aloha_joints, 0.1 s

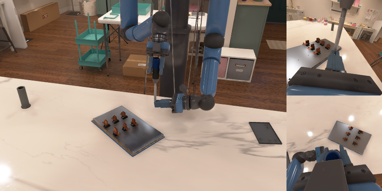R joints -45 -8 129 -21 -97 38, 392 -17 266, 52 1 -86, 0 -100 -1, 35. L joints -1 1 59 81 -84 61, 380 -8 95, 0 -98 -18, -100 0 0, 3. Torso joints 785. Camera 1369 166 747, -83 -20 -52, -24 97 0
[-0.017, 0.017, 1.030, 1.421, -1.467, 1.057, 0.03, -0.784, -0.141, 2.256, -0.369, -1.691, 0.662, 0.37, 0.785]

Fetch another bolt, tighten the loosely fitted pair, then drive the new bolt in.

[-0.012, 0.117, 0.764, 1.555, -1.544, 0.880, 0.06, -0.782, -0.145, 2.252, -0.368, -1.684, 0.662, 0.00, 0.785]
